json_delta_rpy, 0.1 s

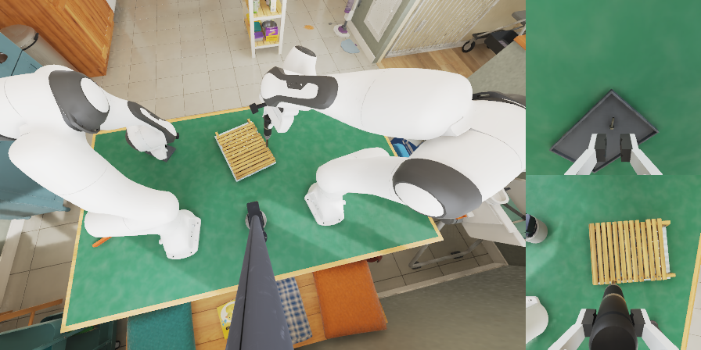R 358 -131 286, -7 39 -92, 98 19 1, 36. L 486 415 46, 0 0 -100, -99 -13 0, 14. Camera -105 -11 887, 35 -7 -93, -21 -98 0

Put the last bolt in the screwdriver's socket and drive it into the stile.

{"right": {"grip": 0.00}, "left": {"position": {"x": 0.3, "y": -0.5, "z": -1.9}, "rotation": {"roll": 0.0, "pitch": 0.0, "yaw": -2.1}}}
